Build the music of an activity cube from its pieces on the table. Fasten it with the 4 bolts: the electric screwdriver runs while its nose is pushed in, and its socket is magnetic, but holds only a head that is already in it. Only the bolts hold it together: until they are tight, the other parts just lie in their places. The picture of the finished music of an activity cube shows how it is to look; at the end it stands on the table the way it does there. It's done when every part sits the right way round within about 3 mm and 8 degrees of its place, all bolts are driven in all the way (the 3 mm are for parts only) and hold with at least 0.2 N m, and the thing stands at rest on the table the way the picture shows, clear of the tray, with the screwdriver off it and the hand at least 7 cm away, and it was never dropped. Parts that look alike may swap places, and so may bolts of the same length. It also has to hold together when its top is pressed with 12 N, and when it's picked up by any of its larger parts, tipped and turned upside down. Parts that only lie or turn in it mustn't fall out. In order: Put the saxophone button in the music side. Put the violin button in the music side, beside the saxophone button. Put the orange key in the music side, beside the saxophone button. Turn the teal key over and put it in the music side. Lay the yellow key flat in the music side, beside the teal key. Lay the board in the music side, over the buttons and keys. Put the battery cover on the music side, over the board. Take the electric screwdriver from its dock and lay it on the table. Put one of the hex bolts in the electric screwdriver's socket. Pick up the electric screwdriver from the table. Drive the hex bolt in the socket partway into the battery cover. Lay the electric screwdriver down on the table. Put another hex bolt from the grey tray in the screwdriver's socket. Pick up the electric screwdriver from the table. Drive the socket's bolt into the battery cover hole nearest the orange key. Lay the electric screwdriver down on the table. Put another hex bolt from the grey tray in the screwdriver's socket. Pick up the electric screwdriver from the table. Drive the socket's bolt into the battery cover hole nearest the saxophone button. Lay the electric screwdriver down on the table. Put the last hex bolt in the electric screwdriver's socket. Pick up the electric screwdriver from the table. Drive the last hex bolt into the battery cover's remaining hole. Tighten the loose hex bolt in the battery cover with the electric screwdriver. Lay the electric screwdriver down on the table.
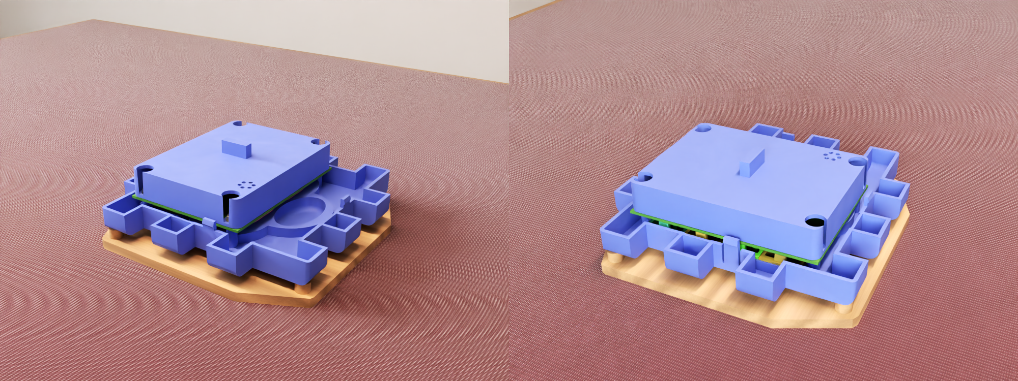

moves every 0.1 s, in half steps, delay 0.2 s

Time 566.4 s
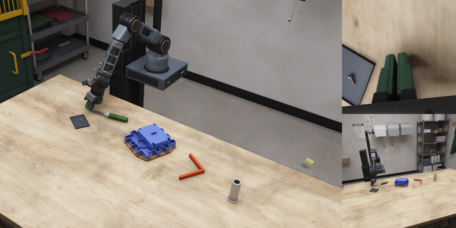C533 R406793700458591496545524586003e459680742

hold
R500500500499500502500
hold
R502500501500500500500
hold
hold
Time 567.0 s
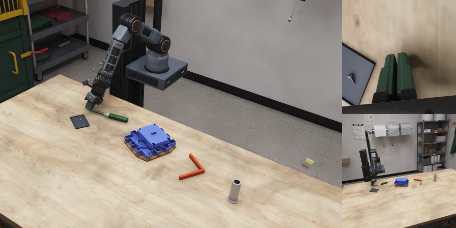C533 R406793700457590496544525586003e459680742

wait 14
R500500500500500500514
R500500500500500500507
hold
hold
hold
hold
hold
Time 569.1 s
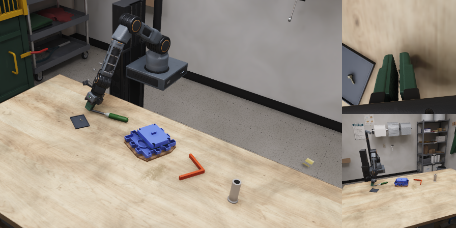C533 R406793700457590496544524586009e459680742

hold
hold
hold
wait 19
R502496501
R502492501
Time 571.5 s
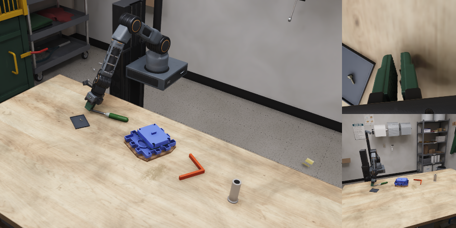C533 R406793700457590497544524586009e459680742

R506484500
R513476498503500499537
R525468494503498499500
R536460489504498499500
R549458481509496499500
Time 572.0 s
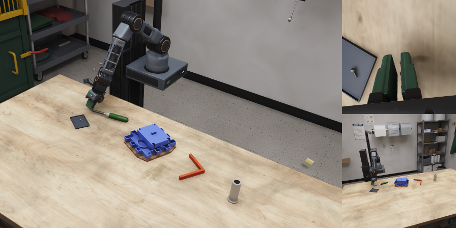C533 R409789700457590497544523587009e461677743

R562464475511494498500
R572476470514494496500
R578488466514494496500
R580498465516494497500
R582506467516494497500
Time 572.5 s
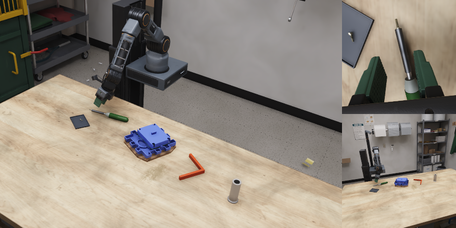C533 R425780694459591504540514590043e471671743

R575512469513494498500
R564516474511494498500
R547514481510496497500
R530510487
R518506491503498499500
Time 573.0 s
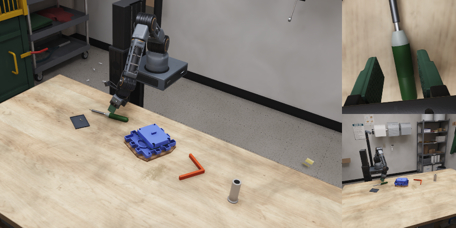C533 R444782686460591513535502594046e480674735

hold
hold
hold
hold
hold
hold
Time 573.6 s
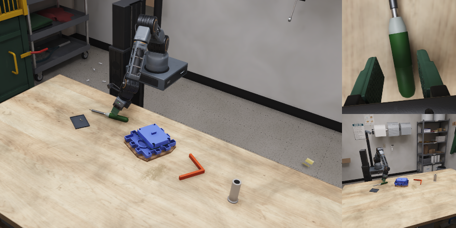C533 R447783684461591514534500594046e482676733

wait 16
R500500500500500500503
R500504500
R500510500
R499518502
R501526503500502500495
R502530501
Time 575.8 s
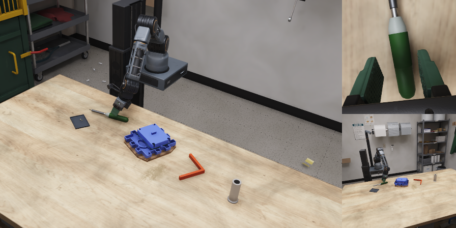C533 R447784684461591514534500594049e482676733

R502532501
R500530500500500500505
R500524500500500500515
R500518500
R500512500
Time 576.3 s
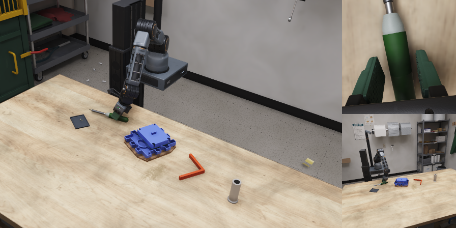C533 R447792685461591515535500594044e481681729

hold
R500500500500500500503
R500500500500500500460
R500500500500500500460
R500500500500500500460
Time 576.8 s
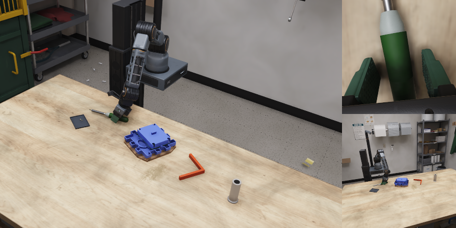C533 R447795685461591515535500594059e481683728

R500500500500500500460
R500500500500500500460
R500500500500500500460
R500500500500500500467
R500500500
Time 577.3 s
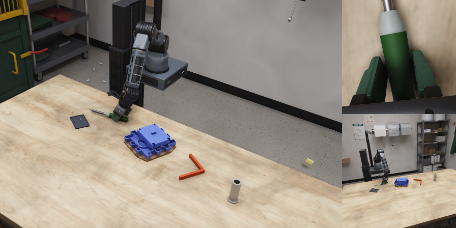C533 R447795685461591515535500594037e481683728

hold
hold
hold
hold
hold
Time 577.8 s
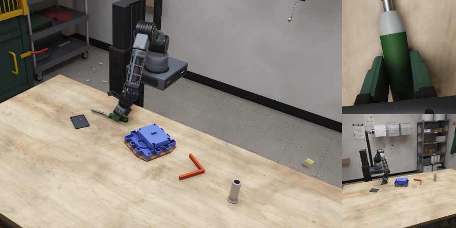C533 R447795685461591515535500594030e481683728

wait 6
R500498500
R500494500
R500488500
R502478501
R502466501
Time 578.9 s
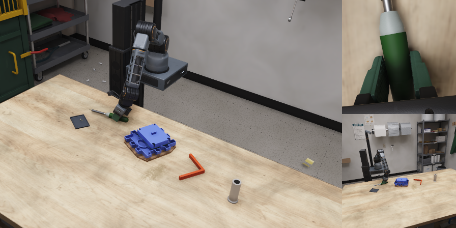C533 R447794685461591515535500594030e481683728

R503452499499502502500
R504438495499504502500
R505422491500504500500
R508408488498506499500
R510400484499508497500
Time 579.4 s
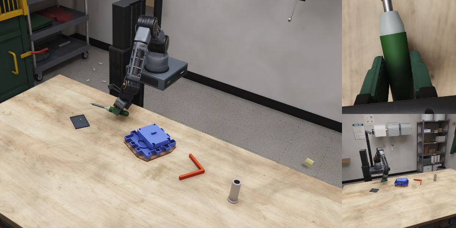C533 R448784684461591515536500593030e483677733

R512396483499508497500
R512396485498506495500
R514398486498504493500
R514402484498504489500
R519410475497504484500
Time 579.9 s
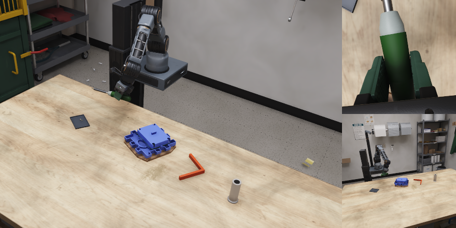C533 R451755680465592515542501591030e486666742

R528428463493504476500
R540450446488506468500
R553474430482508460500
R563488418479508452500
R569496412476508447500
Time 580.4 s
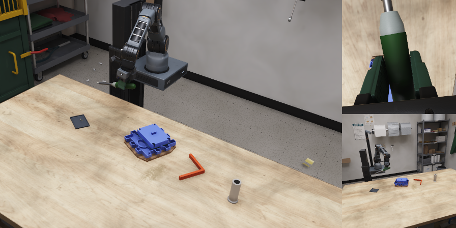C533 R459736670487599510546497589030e487664745

R571498408474508446500
R569500408472508448500
R568500410470508447500
R569498408470508447500
R569498408469508449500
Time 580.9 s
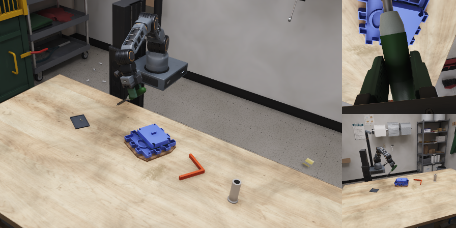C533 R476735649530595490550494587030e483674735

R567500411467508450500
R562500416466506452500
R552504425467504456500
R543510439470502464500
R529510459476502477500
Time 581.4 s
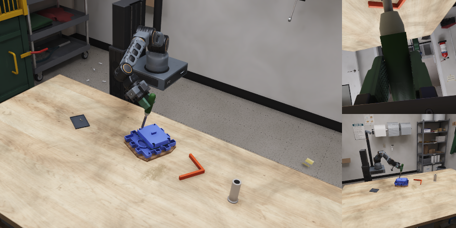C533 R496734623570560461552496586030e481688725

R517508476486502486500
R506504489494502494500
R501502496499500497500
hold
hold
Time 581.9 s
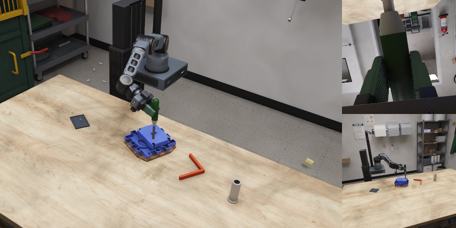C533 R501736615577542453552500585030e482699720

hold
hold
hold
hold
hold
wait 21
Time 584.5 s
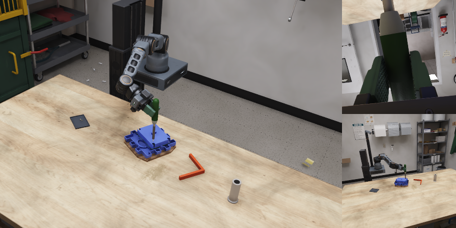C533 R501736615578542453552500586030e482699720

hold
hold
hold
hold
hold
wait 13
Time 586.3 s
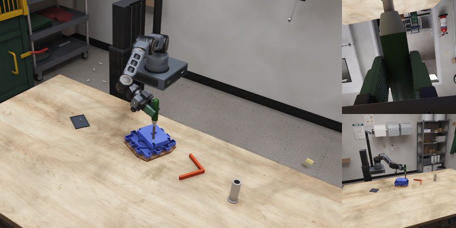C533 R501736615578542453552500586030e482699720

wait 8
R502500501
R502502501
R502506501
R500508500
R501510498
R500510500
